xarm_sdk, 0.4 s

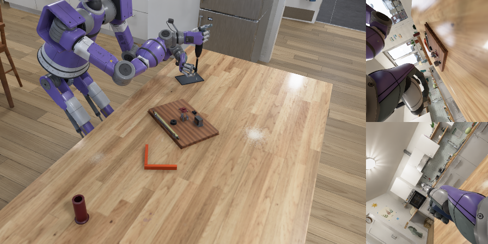R 580 264 1109, 34 94 7, 94 -35 4, 0, tips 66 95 80, 21 38 78, 5 35 75, -11 33 73. L 568 205 885, 98 -6 -19, 6 100 -3, 0, tips 16 -41 105, 21 -49 107, 7 -45 63, -10 -44 56. Base. Camera 1054 -1205 1717, -28 74 -62, 91 41 8
right.set_servo_cartesian([579.8, 264.1, 1108.6, 28.2, -85.2, -138.5])
right.set_gripper_position(0)
right.move_thumb(65.7, 95.0, 80.0)
right.move_index(21.2, 37.8, 77.8)
right.move_middle(4.8, 35.2, 75.3)
right.move_ring(-11.1, 33.4, 73.3)
left.set_servo_cartesian([567.9, 204.7, 885.3, -172.3, 78.9, -175.6])
left.set_gripper_position(0)
left.move_thumb(16.2, -40.9, 105.3)
left.move_index(20.8, -49.5, 106.8)
left.move_middle(6.5, -44.8, 62.9)
left.move_ring(-9.9, -43.6, 55.5)
base.move(0.0, 0.0, 0.0)

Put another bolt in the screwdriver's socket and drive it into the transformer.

right.set_servo_cartesian([579.6, 264.0, 1109.3, 29.7, -85.4, -140.0])
right.move_thumb(64.2, 95.3, 80.1)
right.move_index(21.8, 39.6, 71.4)
right.move_middle(5.6, 38.1, 69.0)
right.move_ring(-11.2, 34.5, 68.3)
left.set_servo_cartesian([567.5, 204.5, 885.3, -172.4, 78.9, -175.7])
left.move_thumb(18.2, -46.4, 102.9)
left.move_index(20.7, -44.5, 103.8)
left.move_middle(6.5, -44.8, 63.5)
left.move_ring(-9.9, -42.6, 56.5)
base.move(-0.1, -0.1, 0.0)
